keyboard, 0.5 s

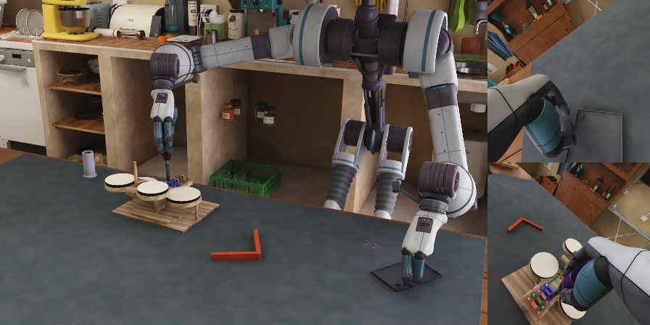R -232 591 1642, 1 100 -1, -10 -1 -99, 25, tips 22 36 153, 33 80 154, 10 82 154. L 405 759 1164, 0 100 0, 41 0 91, 3, tips 24 -42 133, 27 -75 136, 8 -54 93. Base. Camera 1547, 0 37 93, 100 0 0

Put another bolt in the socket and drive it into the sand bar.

R> d2 f1 w2 x15 L> x1
